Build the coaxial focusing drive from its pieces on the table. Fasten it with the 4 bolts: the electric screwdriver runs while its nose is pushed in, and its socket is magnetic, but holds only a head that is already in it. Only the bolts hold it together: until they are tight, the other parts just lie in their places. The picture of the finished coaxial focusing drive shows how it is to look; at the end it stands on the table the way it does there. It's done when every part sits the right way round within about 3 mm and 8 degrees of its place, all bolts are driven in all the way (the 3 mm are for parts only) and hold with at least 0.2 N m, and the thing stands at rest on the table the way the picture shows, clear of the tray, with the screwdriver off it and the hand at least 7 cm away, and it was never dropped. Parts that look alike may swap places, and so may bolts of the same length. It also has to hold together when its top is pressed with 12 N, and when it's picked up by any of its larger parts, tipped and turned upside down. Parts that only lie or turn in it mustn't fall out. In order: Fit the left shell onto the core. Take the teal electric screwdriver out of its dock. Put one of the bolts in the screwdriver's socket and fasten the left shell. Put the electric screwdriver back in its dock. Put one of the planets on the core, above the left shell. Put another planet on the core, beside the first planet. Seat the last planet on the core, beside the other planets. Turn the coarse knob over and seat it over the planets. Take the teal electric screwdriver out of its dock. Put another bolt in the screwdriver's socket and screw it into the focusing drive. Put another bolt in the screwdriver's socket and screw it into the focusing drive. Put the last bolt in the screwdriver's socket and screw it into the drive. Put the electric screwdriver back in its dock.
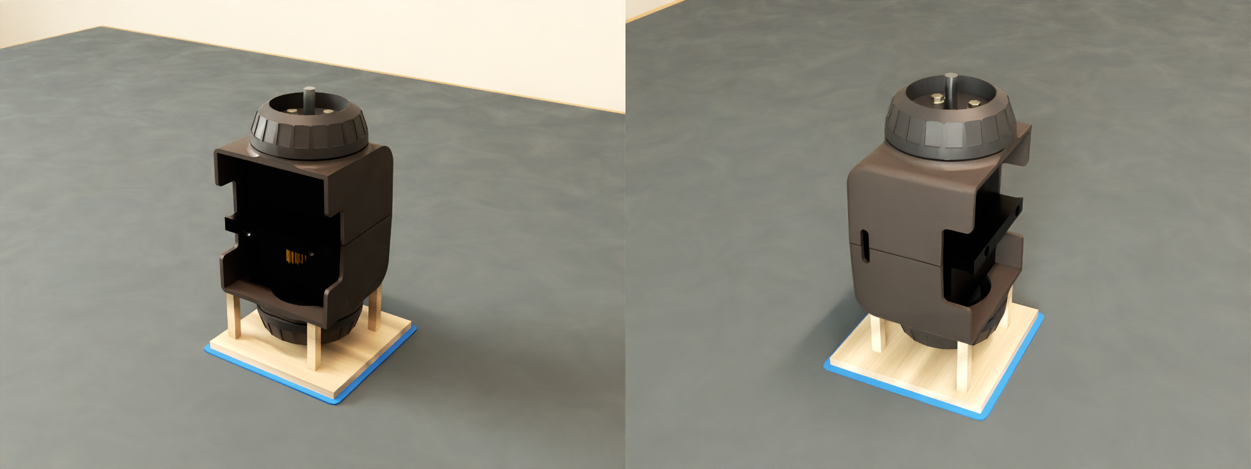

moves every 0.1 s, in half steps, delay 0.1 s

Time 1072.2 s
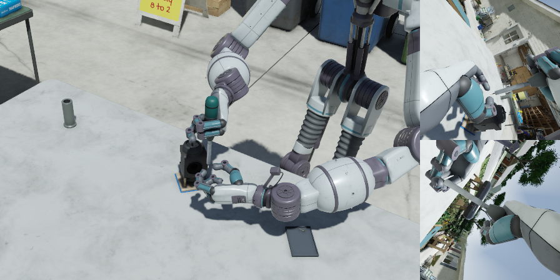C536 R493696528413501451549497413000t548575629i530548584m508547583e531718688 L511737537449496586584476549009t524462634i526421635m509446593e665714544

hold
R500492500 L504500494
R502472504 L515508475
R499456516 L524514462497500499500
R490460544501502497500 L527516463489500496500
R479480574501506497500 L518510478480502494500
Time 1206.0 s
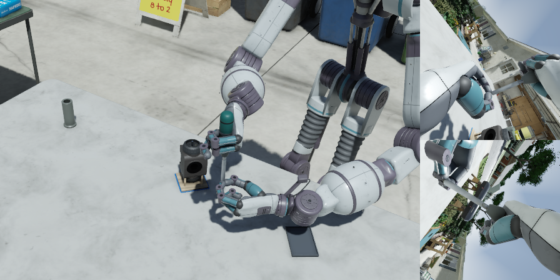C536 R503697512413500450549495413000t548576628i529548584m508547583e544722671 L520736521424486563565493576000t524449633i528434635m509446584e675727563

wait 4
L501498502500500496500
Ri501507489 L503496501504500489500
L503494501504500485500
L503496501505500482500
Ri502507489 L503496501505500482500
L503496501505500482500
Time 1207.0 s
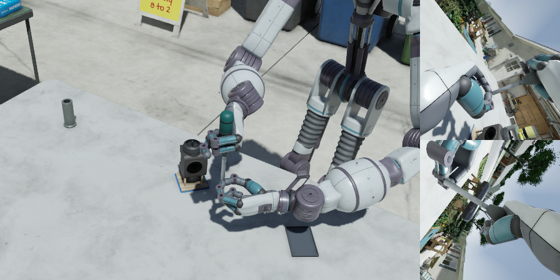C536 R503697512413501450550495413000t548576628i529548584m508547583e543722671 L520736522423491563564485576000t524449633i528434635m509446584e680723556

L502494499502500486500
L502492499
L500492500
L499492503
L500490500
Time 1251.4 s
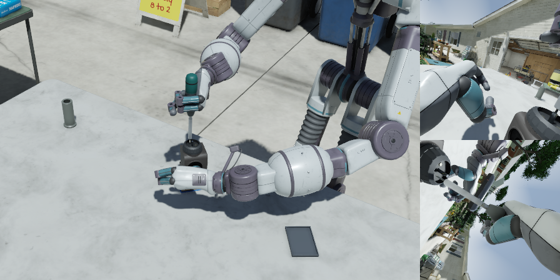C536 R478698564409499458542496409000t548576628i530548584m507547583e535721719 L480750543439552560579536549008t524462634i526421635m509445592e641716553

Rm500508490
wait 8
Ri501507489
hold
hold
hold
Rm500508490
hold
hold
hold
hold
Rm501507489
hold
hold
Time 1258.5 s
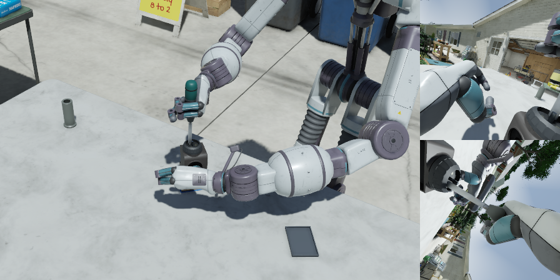C536 R478704563409501458542496409000t548576628i529548584m507547583e538723719 L480750543439552560579536549008t524462634i526421635m509445592e641716553

Ri502507488
hold
hold
hold
R503510501
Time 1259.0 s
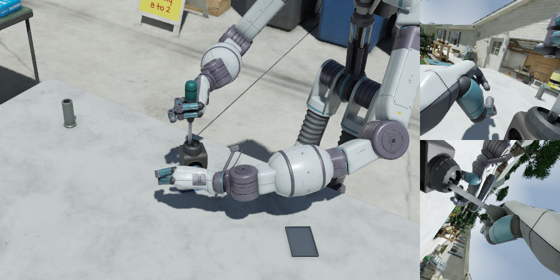C536 R478704563409501458542496409000t548576628i530548584m508547583e538723719 L480749543439552560579536549008t524462634i526421635m509445592e641716553

hold
hold
hold
hold
R502510499
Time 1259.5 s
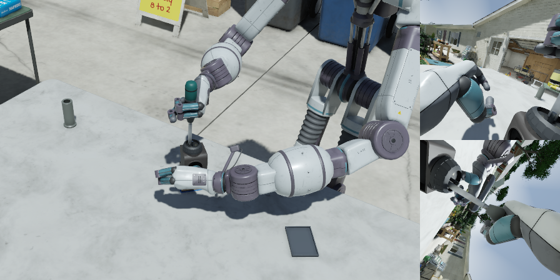C536 R478704564409501458542496409000t548576628i530548584m508547583e538723719 L480749543439552560579536549008t524462634i526421635m509445592e641716553

hold
hold
Ri501507488
hold
R502510499
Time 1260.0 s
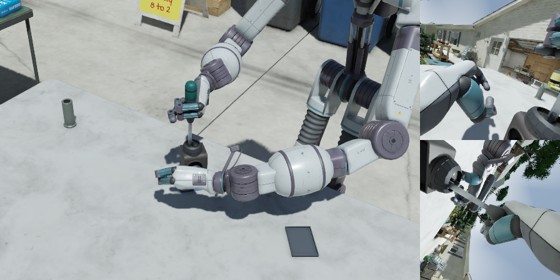C536 R478705563409501458542496409000t548576628i530548584m508547583e538723719 L480749543439552560579536549008t524462634i526421635m509445592e641716553

hold
hold
hold
R503510501
hold
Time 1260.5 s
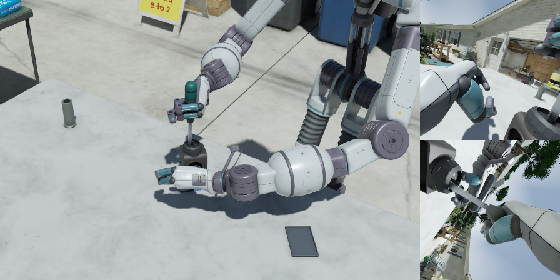C536 R478705563409501458542496409000t548576628i529548584m508547583e538723719 L480749543439552560579536549008t524462634i526421635m509445592e641716553

hold
R502510499
hold
hold
hold
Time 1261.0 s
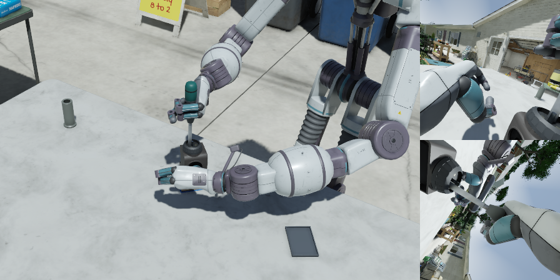C536 R478705563409501458542495409000t548576629i529548584m508547584e538723719 L480749543439552560579536549008t524462634i526421635m509445592e641716553

hold
Rm500507489
hold
hold
Rm501507489
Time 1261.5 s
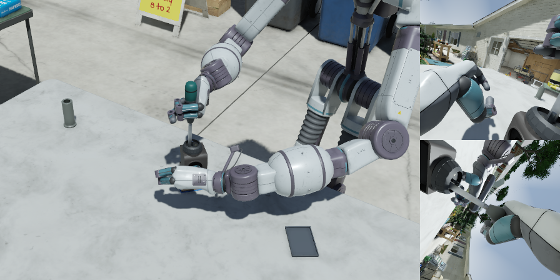C536 R478705563409501458542495409000t548576629i529548584m508547583e538723719 L480749543439552560579536549008t524462634i526421635m509445592e641716553

hold
hold
hold
hold
hold
hold
hold
hold
hold
hold
Rm500508490
hold
hold
hold
Ri502507488
hold
hold
hold
hold
hold
hold
hold
hold
hold
hold
hold
hold
Ri501507488
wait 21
R503504501
R503498501
R504482500
R504466498
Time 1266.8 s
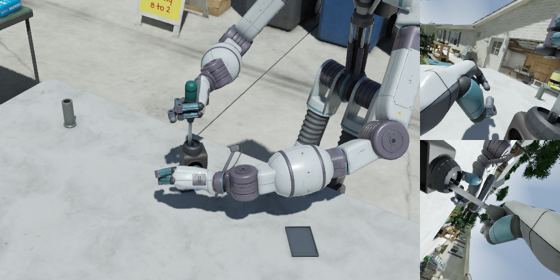C536 R478704564409501458542496409000t548576629i529548584m508547583e538723719 L480749543439552560579536549008t524462634i526421635m509445592e641716553

R504448498
R500440500
R501452502
R501468502
R502484499
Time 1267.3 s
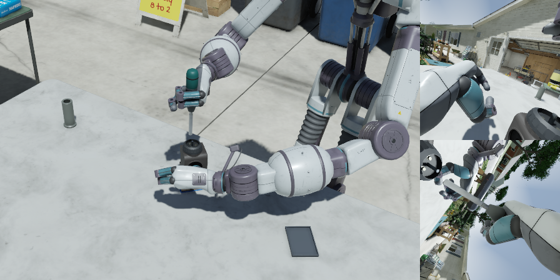C536 R478693563409499459541496409000t548576629i530548584m508547583e532719719 L480749543439552560579536549008t524462634i526421635m509445592e641716552

R502494499
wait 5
Ri501506488
hold
hold
hold
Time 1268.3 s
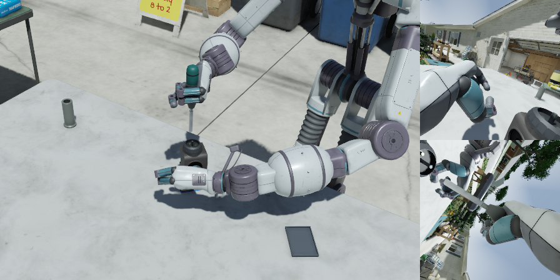C536 R479691563409499458542496409000t548576629i529548584m508547583e531718718 L480749543439552560579536549008t524462634i526421635m509445592e641716553

hold
hold
hold
hold
hold
hold
hold
hold
Ri501507488
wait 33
R495498504499502498500 L499496494
R480500518499506498500 L495482469
R461502534501512497500 L489468443
R439504548502516499500 L486460427
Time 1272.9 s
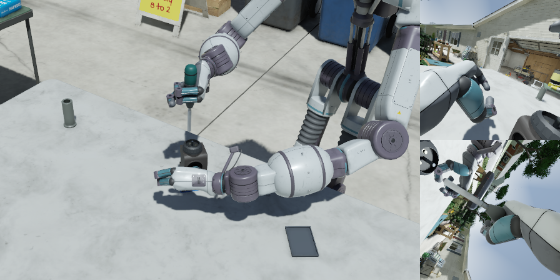C536 R476691566408499461539495408000t548576629i529548584m508547583e532719719 L479747539439552560579536549008t524462634i526421635m509445592e640715552

R425506557501520497500 L485462425
R419510562501522497500 L486462423
R419508562499524498500m499507489 L489460428
R420506561500524500500 L493472452
R422508561502522499500
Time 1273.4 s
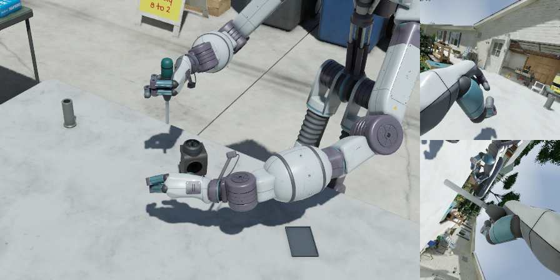C536 R456693581403499478522495403000t548576629i529548584m507547583e535720724 L476737521439552560580536549008t524462634i526421635m509445592e632707546

R423510562501522497500
R421508563499524498500
R423506562499524498500m500508490
R422508561501524497500
R422508561501524497500
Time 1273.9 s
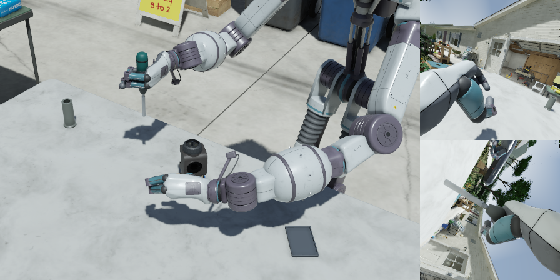C536 R437696598400499496504495400000t548576629i529548584m507547583e537721725 L476737520439552560579536549008t524462634i526421635m509445593e631706545

R420508560499522498500 L500498500
R418508560499522498500
R417506563499522498500
R420508564499524498500m500508490
R421508563499524498500
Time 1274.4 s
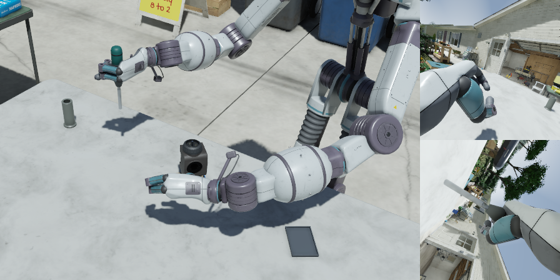C536 R416698614401499516484495401000t548576629i529548584m507547583e537722722 L475737520439552560579536549008t524462634i526421635m509445593e631706545

R423508562499522498500
R420506561501522497500
R420508560501522497500m501508489
R420506555499522498500
R422508556499522498500
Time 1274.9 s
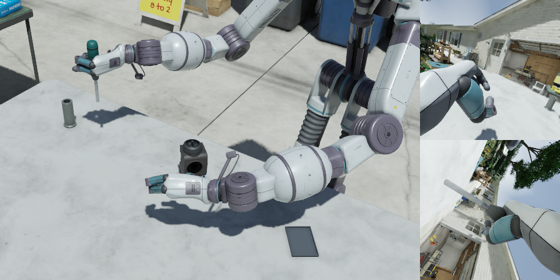C536 R395700631406499535466496406000t548576629i529548584m508547583e535721716 L475737520439552560579536549008t524462634i526421635m509445593e631706545

R423508558499522498500
R421508559499522498500e470480463
R420508560499522498500
R420510560499522498500m500508489
R427516556499520498500
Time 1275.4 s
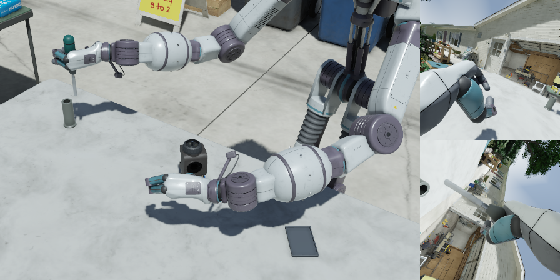C536 R375703647415499552448496415000t548576629i529548584m508547583e529718706 L475737520439552560579536549008t524462634i526421635m509445593e631706545

R456522534499512498500
R486526513
R502518499
hold
Rm499508489
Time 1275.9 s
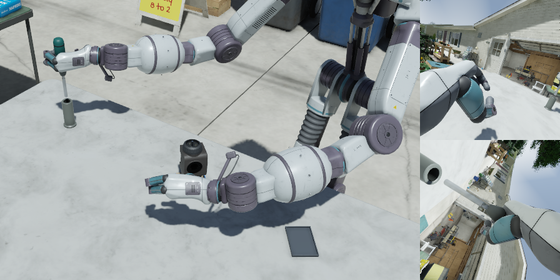C536 R368708654419498558442496419000t548576629i529548584m508547583e526715700 L476737520439552560579536549008t524462634i526421635m509445593e631706545

Ri500507489
hold
hold
hold
Ri501507489
Rm500508489
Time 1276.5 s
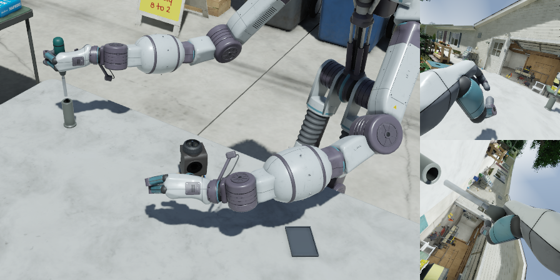C536 R368708654418499558442496419000t548576629i529548584m507547583e526715700 L475737520439552560579536549008t524462634i526421635m509445593e631706545

hold
Rm501508489
hold
Ri501507488
hold
hold
hold
Ri502507489
hold
hold
hold
hold
hold
Ri501507488
Rm499508490
hold
hold
hold
hold
hold
hold
hold
Ri501507489m500507489
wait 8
Rm501508490
hold
hold
hold
Ri500507488
Rm500508490
hold
hold
R501502502
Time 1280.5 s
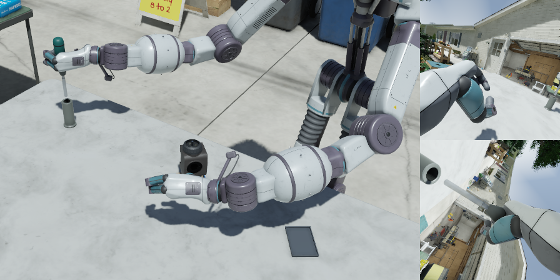C536 R368708654418499558442496418000t548576629i529548584m508547584e526715700 L475737520439552560579536549008t524462634i526421635m509445592e631706545

R501512502497500499500i501507488
R502526504m500507489
R504540503
R504554503497500499500
R502568499
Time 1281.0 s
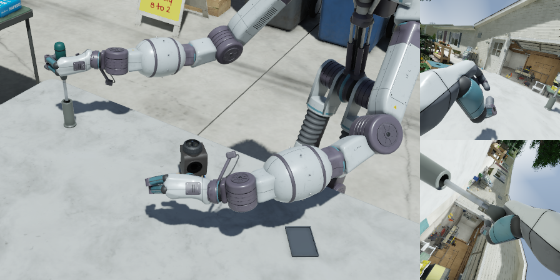C536 R368714654418499558442495419000t548576629i529548584m508547583e527716700 L475737520439552560579536549008t524462634i526421635m509445593e631706545

R501576497
R499576498
R499572503
R499560503
R499548503
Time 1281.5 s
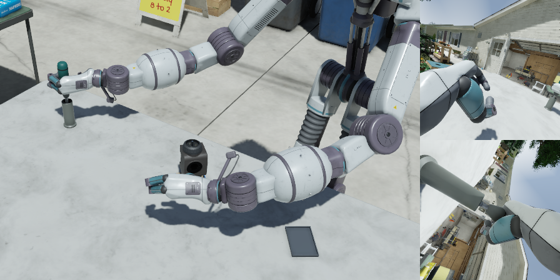C536 R368733654419499558442495419000t548576629i529548584m508547583e528716698 L475737520439552560579536549008t524462634i526421635m509445593e631706545

R500528500
R501514497i501507488
R502506499
R500502500
hold
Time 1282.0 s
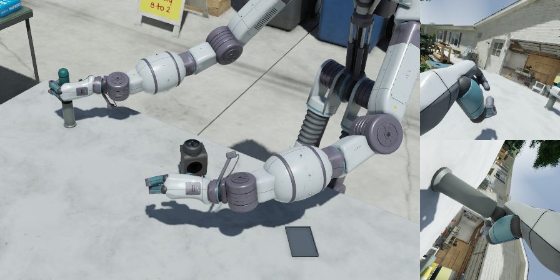C536 R368739654419499558442494419000t548576629i529548584m508547583e526715697 L476737520439552560579536549008t524462634i526421635m509445593e631706545

hold
Rm499508490
Ri502507488
Rm500508490
hold
Ri500501499m500501498
Rt498495507i499496515m500500505
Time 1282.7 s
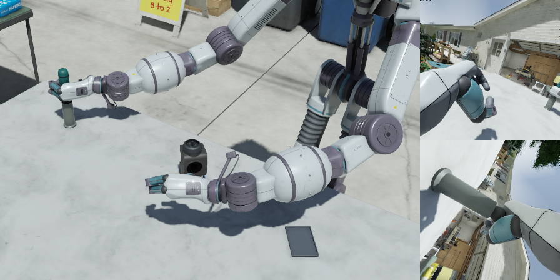C536 R368739654419500558442494419000t548576629i530548584m508547583e526715697 L476737520439552560579536549008t524462634i526421635m509445593e631706545

Rt494471522i500507549m500505529
Rt489439526i504545569m500532558
Rt477429514i506582554m501566560
Rt483443502i504573520m502575537
Rt485469495i502537498
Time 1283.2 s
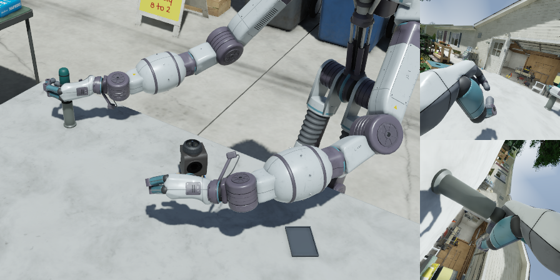C536 R368739654419500558442494419045t537518657i532591656m507577644e527716697 L476737520439552560579536549008t524462634i526421635m509445593e631706545

Rt492487496i499511497m501524500 L500500500
Rm500508499
Ri500504499
Rt500499500
hold
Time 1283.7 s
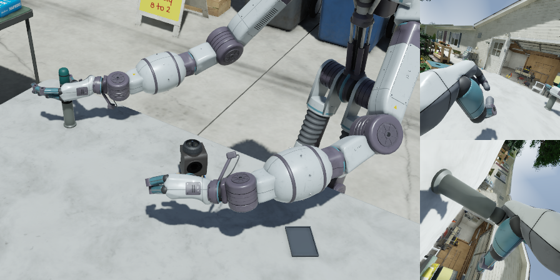C536 R368739654419500558442494419119t521486652i533629654m509630654e527716697 L476737520439552560579536549008t524462634i526421635m509445593e631706545

hold
R507500497
R523498487
R540498472
R557496460
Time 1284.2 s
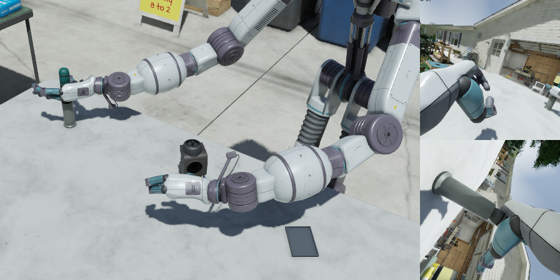C536 R370739653419500558442495419119t521486652i534630654m509630654e528717697 L476737520439552560579536549008t524462634i526421635m509445593e631706545

R566498452
R570500447
R562500453
R550504466
R532502478
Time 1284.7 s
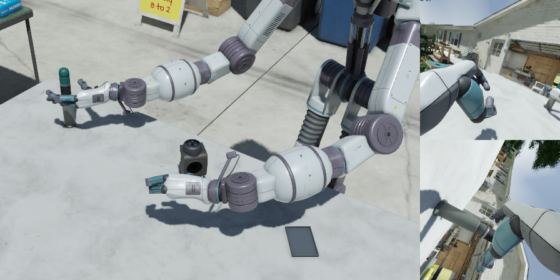C536 R386739642418500558442495418119t521486652i534630654m509630654e540725694 L476737520439552560579536549008t524462634i526421635m509445593e631706545

R515504491
R504500498
hold
hold
hold
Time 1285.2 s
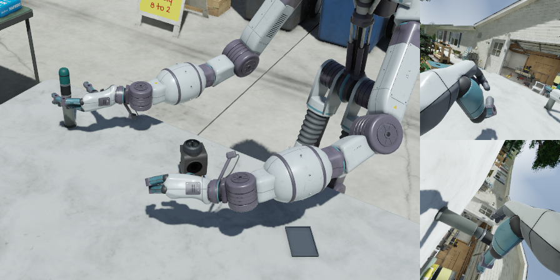C536 R390739639418500558442494419119t521486652i534630654m509630654e543726694 L476737520439552560579536549008t524462634i526421635m509445593e631706545

hold
hold
hold
hold
hold
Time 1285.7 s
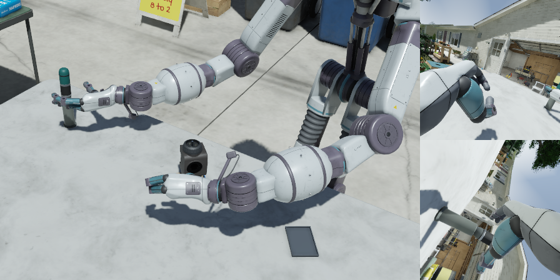C536 R390739639418500558442494419119t521486652i534630654m509630654e543726694 L476737520439552560579536549008t524462634i526421635m509445592e631706545

done
